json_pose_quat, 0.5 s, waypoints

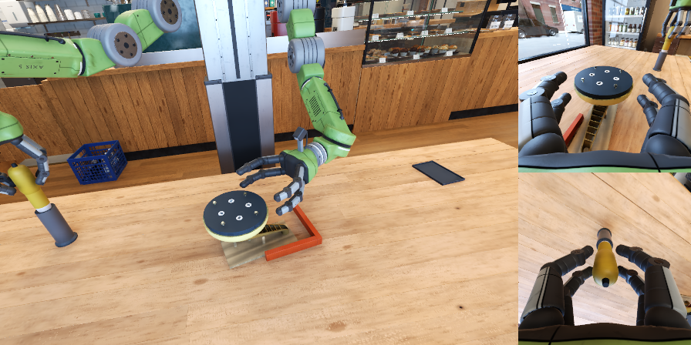R 470 -507 182, -1 0 -100, -51 86 1, 31, tips 18 -23 147, 18 24 147, -18 24 147, -18 -24 147. L 556 -11 134, 49 -86 -11, -87 -50 0, 110, tips 19 63 147, 18 -63 147, -18 -62 147, -18 62 147. Base. Camera 971 -53 437, -84 8 -53, 14 99 -7
{"right": {"position": [0.470, -0.507, 0.182], "rotation": [0.005, 0.262, -0.965, -0.003], "gripper": 0.031, "thumb": [0.018, -0.023, 0.147], "index": [0.018, 0.024, 0.147], "middle": [-0.018, 0.024, 0.147], "ring": [-0.018, -0.024, 0.147]}, "left": {"position": [0.556, -0.011, 0.134], "rotation": [0.334, 0.644, -0.374, 0.578], "gripper": 0.110, "thumb": [0.019, 0.063, 0.147], "index": [0.018, -0.063, 0.147], "middle": [-0.018, -0.062, 0.147], "ring": [-0.018, 0.062, 0.147]}, "base": [0.000, 0.000, 0.000]}

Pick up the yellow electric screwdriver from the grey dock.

{"right": {"rotation": [0.005, 0.263, -0.965, -0.003], "gripper": 0.000, "thumb": [0.018, -0.008, 0.141], "index": [0.018, 0.004, 0.140], "middle": [-0.018, 0.003, 0.140], "ring": [-0.018, -0.003, 0.139]}, "left": {"rotation": [0.336, 0.643, -0.380, 0.574], "gripper": 0.109, "middle": [-0.018, -0.063, 0.147], "ring": [-0.018, 0.063, 0.147]}}
